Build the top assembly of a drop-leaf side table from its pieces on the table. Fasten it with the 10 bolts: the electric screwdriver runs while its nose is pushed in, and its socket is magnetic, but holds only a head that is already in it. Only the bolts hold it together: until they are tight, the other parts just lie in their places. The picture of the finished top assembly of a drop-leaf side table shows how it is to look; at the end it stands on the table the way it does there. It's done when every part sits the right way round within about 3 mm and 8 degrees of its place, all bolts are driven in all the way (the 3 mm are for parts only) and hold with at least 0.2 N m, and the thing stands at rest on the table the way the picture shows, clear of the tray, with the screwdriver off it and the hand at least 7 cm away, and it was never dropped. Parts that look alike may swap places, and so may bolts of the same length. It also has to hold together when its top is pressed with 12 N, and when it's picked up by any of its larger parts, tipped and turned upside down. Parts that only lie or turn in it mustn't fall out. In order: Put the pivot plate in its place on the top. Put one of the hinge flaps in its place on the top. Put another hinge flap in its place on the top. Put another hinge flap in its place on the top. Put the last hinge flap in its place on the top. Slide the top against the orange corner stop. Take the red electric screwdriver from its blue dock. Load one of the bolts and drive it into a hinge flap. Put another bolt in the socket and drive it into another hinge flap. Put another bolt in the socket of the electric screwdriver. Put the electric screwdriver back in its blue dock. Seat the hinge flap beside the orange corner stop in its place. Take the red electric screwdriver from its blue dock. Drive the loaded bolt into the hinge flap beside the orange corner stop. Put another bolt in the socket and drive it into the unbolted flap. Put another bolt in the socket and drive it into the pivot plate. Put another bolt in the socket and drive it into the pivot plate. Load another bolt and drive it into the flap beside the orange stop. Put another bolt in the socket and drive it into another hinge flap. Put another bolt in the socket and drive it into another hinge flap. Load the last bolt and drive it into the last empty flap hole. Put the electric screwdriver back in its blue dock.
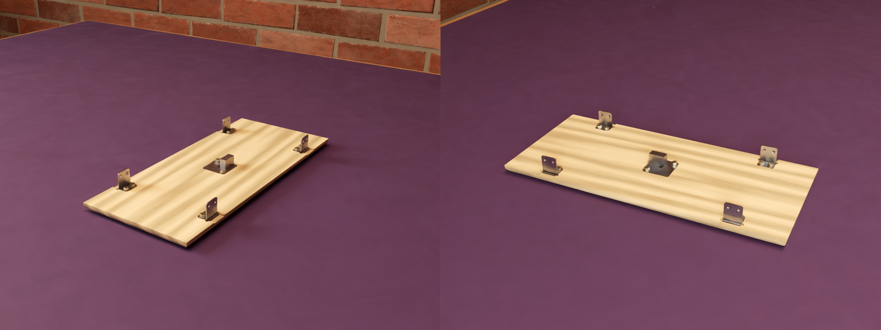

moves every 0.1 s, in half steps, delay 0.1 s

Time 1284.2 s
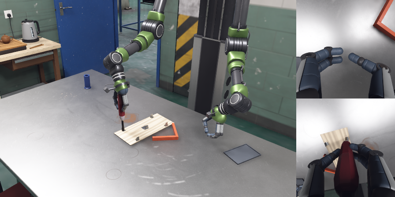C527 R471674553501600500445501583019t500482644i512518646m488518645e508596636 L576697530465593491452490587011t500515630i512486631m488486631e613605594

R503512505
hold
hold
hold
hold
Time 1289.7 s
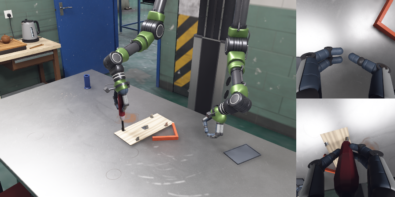C527 R471674553501600500445501583019t500482644i512518645m488517645e508596636 L576697530465593491452490587011t500515630i512486631m488486631e613605594

hold
hold
hold
hold
hold
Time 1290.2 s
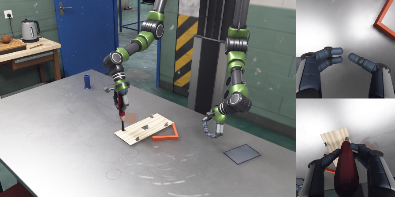C527 R471674553501600500445501583019t500482644i512518645m488517645e508596636 L576697530465593491452490587011t500515630i512486631m488486631e613605594

hold
Rt500519492
hold
hold
hold
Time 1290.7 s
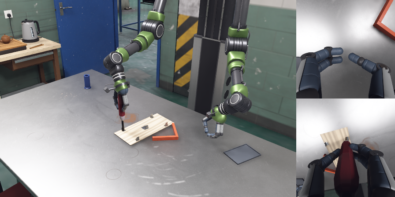C527 R471674553501600500445501583019t500482644i512518646m488517645e508596636 L576697530465593491452490587011t500515630i512486631m488486631e613605594

hold
hold
hold
hold
hold
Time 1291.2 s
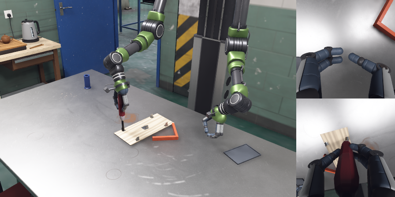C527 R471674553501600500445501583019t500482644i512518646m488517645e508596636 L576697530465593491452490587011t500515630i512486631m488486631e613605594

hold
hold
R502510507
R503506505
R508504506500500503500
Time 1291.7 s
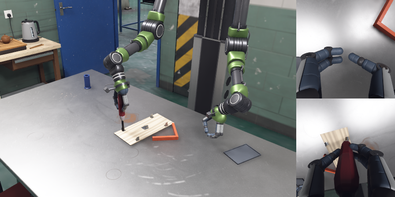C527 R471674553501600500445501583019t500482644i512518646m488517645e508596636 L576697530465593491452490587011t500515630i512486631m488486631e613605594

R512500508499500507500
R523498509497500516500
R535498511496500523500
R548502515494500532500m500485495
R557508517493500539500
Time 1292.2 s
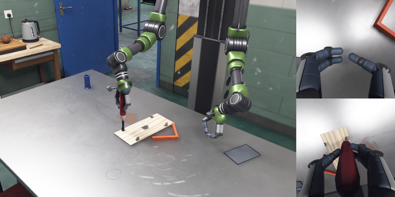C527 R473673554495600499445498583019t500482644i512518646m488518645e512599640 L576697530465593491452490587011t500515630i512486631m488486631e613605594

R561512518491500542500
R561514518491500545500
R557514517491500542500
R554514514490498539500
R545504512491498532500
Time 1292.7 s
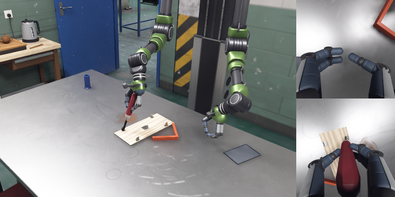C527 R484675556468594494447487584019t500482644i512518646m488518645e525603653 L576697530465593491452490587011t500515630i512486631m488486631e613605594

R535490509493498523500
R521472510495502515500
R507458514496506507500i500482493
R490452531496512502500
R471452549494518498500
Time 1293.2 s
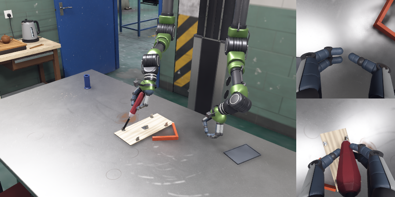C527 R490673558453588491450482585019t500482644i512518646m488518645e529605660 L576697530465593492452490587011t500515630i512486631m488486631e613605594

R455458572494528495500
R440466588492536494500
R434472599492542494500
R432476605491544492500
R431478609491546492500
